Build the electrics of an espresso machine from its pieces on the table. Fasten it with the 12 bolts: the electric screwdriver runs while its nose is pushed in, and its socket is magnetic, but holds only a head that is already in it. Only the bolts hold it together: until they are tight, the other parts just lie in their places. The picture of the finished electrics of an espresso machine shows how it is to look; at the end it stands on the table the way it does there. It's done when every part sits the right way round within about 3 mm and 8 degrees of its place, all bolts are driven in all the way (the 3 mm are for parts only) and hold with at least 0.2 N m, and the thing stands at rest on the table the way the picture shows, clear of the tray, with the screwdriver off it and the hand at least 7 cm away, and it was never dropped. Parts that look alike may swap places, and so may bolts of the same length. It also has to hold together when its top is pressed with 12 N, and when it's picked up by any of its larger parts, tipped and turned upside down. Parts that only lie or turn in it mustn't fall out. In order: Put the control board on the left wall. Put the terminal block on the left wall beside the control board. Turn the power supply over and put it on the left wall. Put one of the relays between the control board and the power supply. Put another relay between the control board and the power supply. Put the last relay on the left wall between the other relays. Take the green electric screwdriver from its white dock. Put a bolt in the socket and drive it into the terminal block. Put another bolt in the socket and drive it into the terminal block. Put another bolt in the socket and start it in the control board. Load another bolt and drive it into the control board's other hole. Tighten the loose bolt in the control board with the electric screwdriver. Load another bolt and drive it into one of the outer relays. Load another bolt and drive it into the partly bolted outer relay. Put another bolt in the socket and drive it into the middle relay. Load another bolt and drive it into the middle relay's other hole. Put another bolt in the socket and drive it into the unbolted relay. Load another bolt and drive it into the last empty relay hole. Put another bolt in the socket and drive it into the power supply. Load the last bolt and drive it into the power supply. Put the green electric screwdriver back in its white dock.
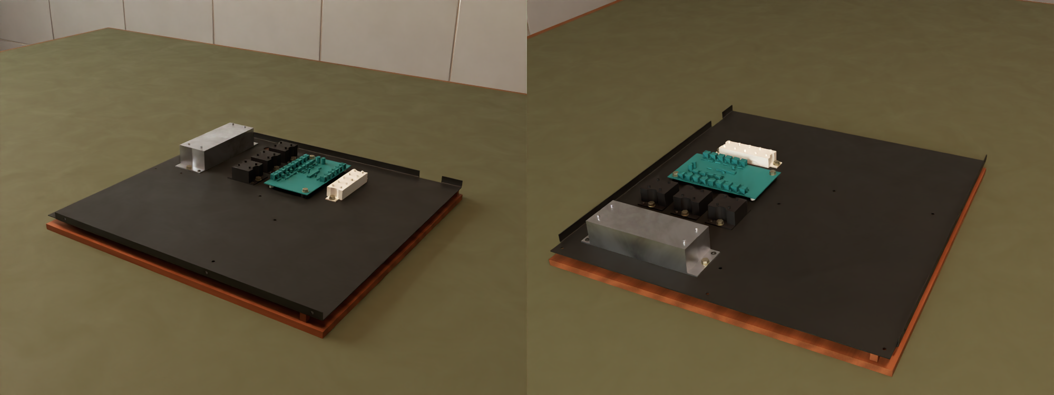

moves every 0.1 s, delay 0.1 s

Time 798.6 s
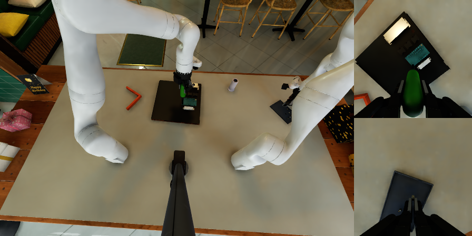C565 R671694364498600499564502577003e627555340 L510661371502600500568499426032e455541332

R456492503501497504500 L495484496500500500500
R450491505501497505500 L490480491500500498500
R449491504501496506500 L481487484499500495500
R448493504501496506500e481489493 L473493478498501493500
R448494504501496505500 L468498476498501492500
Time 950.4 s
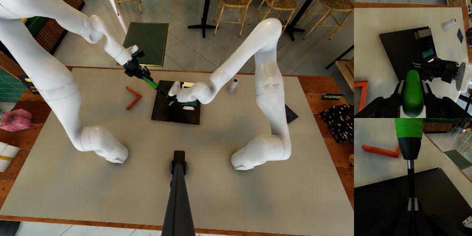C565 R488691377447573543548484586003e587591378 L462659384557582489573444461032e415538337

R501501499
R500499499
R499498500
R498498500500499500500
R499498501498496500500e513498499
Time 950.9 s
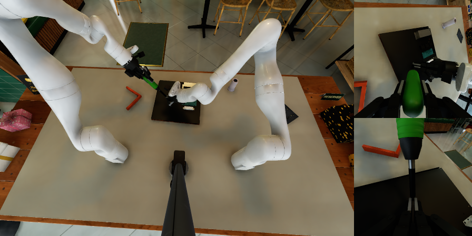C565 R488691377446573543547484586003e587591378 L462659384557581489573444461032e415538337

R500498502496493501500
R500498502495492502500
R500499500495492502500
R500499500495492501500
R500499501495492501500
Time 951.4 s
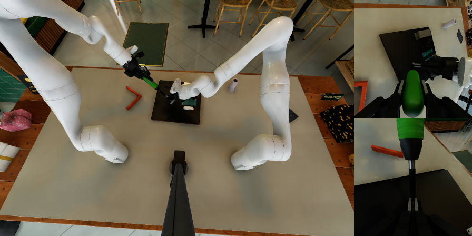C565 R488691378441575532537490592003e597589376 L462659384557581490573444461032e415538337

R500499502494492502500
R501500501494492502500e507487492
R501500501495493501500
R501500501496494501500e493481490
R500501500496494501500
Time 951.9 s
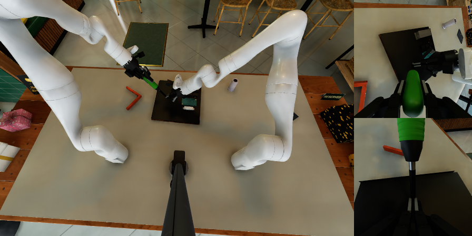C565 R489691378436576515523500597003e600580371 L462660384557582490573444461032e415538337

R500500500496494501500
R499500500497495501500
R500499501498497500500
hold
hold
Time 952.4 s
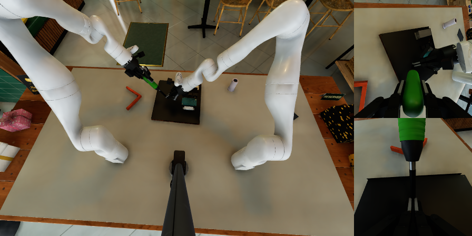C565 R489691378434575504514507599003e589568364 L462659384557582489573444461032e415538337

R500500500500500500500
hold
hold
hold
hold
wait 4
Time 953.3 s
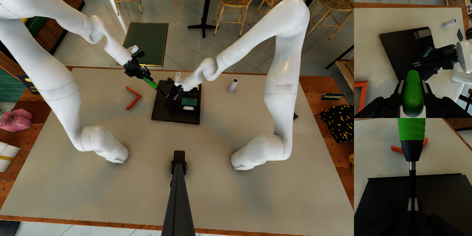C565 R489691378434575504514507599003e588568364 L462659384557581489573444461032e415538337

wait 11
R500500500
hold
hold
hold
hold
hold
hold
hold
R500501500500500500503
hold
R501500500
R502498500
R504496500 L499498500
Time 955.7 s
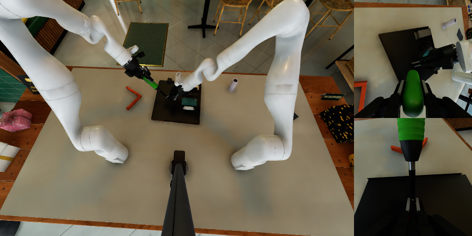C565 R489691378434575504514507599008e588568364 L462659384557581489573444461032e415538337

R508491499501501499500 L497496501
R512486499502503499500 L495493502
R513483498503504499500 L495491502
R514485497503504498500 L496492501
R510488497502503498500 L497495501
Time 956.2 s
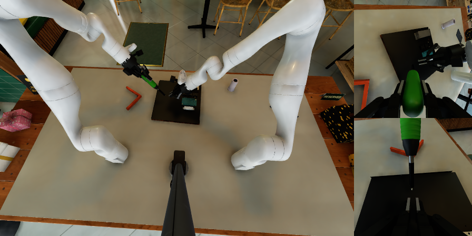C565 R494684378435576509518504598008e594563359 L461657384557581489573444461032e415538336

R506492498501503499500
R503497499
hold
hold
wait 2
L500499500
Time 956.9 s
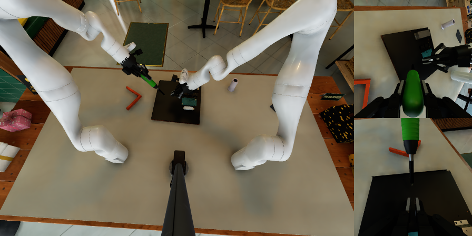C565 R497682377437577512521502598008e597560356 L460656385557581489573444461032e415537336

hold
hold
hold
hold
hold
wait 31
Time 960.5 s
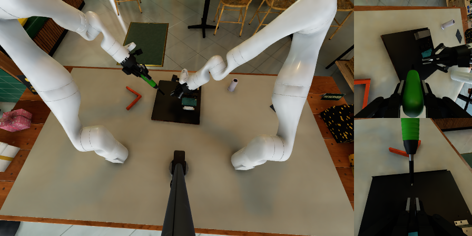C565 R497682377437577512521502598008e597560356 L460656385557581489573444461032e415537336

hold
hold
hold
hold
hold
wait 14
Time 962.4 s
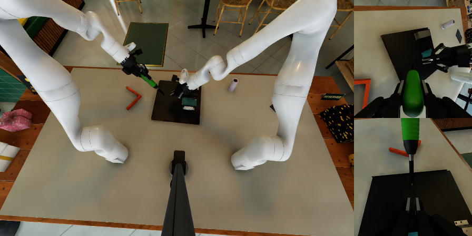C565 R497682377437577512521502598008e597560356 L460656385557581489573444461032e415537336

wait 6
R500500500500500500506
R505500500 L504499501500500501500
R512500499500500499500 L510498502501500502500
R526502499499501497496 L521498503502500505500
R539503497498502495500e494475474 L529498504502500509500
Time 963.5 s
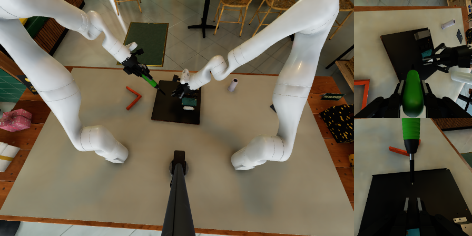C565 R499682377437577512522502598014e598559355 L462656385556582489574445460032e416537335

R548503497498503494500e495474471 L537498504502500510500
R552503496498503494500 L539496505503500510500
R555504495497503494500 L539496505503500510500
R555504495497502493500e497482475 L539495506503500510500
R554504496498502493500e496485478 L539497505502500510500
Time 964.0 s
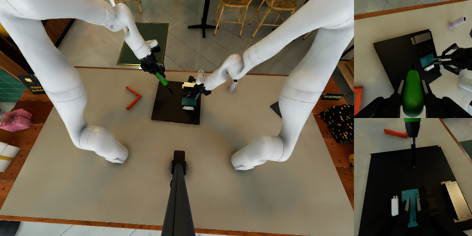C565 R525683375446583512527503596011e598547341 L481655387540591493582461458032e429536333

R553504496498502493500 L539498504502500511500
R552504494497503493500 L541498504503500511500
R551503493497503493500 L544496506504500512500
R551504494498503493500 L546496506503500512500
R553505496498503493500 L546496505503500512500
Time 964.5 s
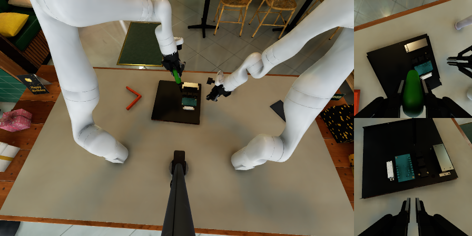C565 R553685371457589511532504595011e599541331 L503653390520598497588481457032e448540334

R554505497498503493500 L539499505503500511500
R555503497498503493500 L531502504502500508500
R555503495498503493500e502498496 L518504504501500505500
R554504495498503493500 L509504502501500502500
R554504496498503493500
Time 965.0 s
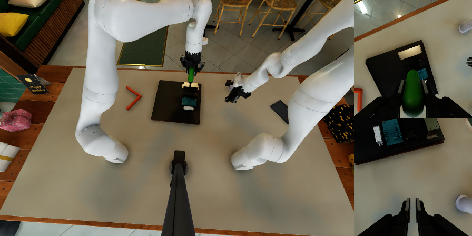C565 R583686369468594511538502593011e603539326 L522653392502600501590499457032e469551338

R554503497498503493500 L501500500
R554503496498503493500
R552504495498503493500
R554505496498503492500 L500499500
R556505496498503493500
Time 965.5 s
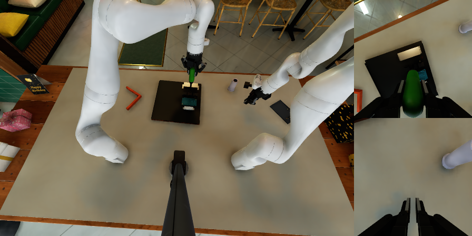C565 R612688366480598509543500590011e608540326 L523653392502600502590499457032e469551338

R555503496499503493500e510506506
R553503495499503493500
R551503495499504493500
R551502495499504493500
R552502495499503493500
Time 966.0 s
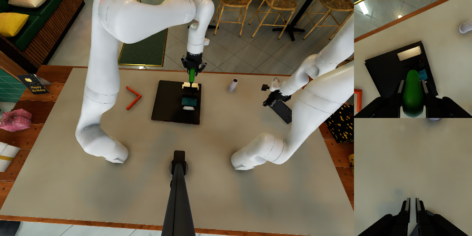C565 R641690363493599508549496587011e615543328 L523653392502600502590499457032e469551338

R553503495499503493500
R554503496499503493500e514510508
R553503497500503493500
R547504497500503494500
R538508497500503495500
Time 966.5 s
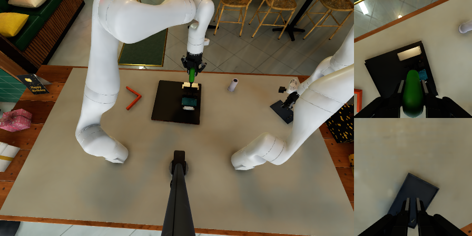C565 R670691360506600506553491584011e623548331 L523653392502600502590499457032e469551338

R523509499
R512507500500501498500
hold
R500501500
R500500500
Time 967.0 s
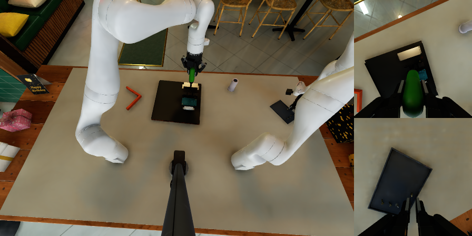C565 R681694359511599506555489583011e629552334 L523653392502600502590499457032e469551338

hold
hold
hold
hold
hold
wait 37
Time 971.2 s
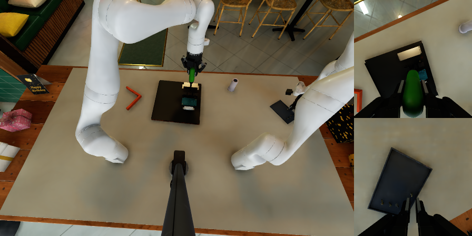C565 R681694359511599506555489583011e629552333 L523653392502600502590499457032e469551338

hold
hold
hold
hold
hold
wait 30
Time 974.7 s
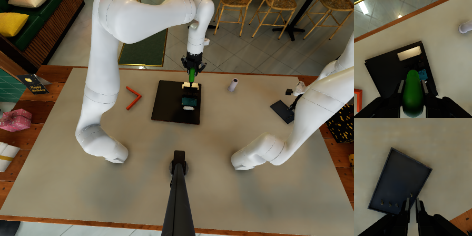C565 R681694359511599506555489583011e629552333 L523653392502600502590499457032e469551338

hold
hold
hold
hold
hold
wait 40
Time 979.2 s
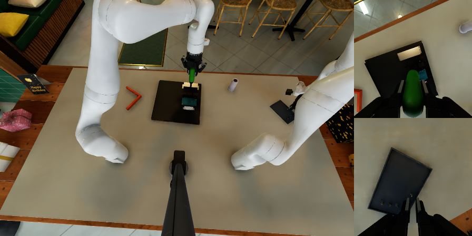C565 R681694359511599506555489583011e629552333 L523653392502600502590499457032e469551338

hold
hold
hold
hold
hold
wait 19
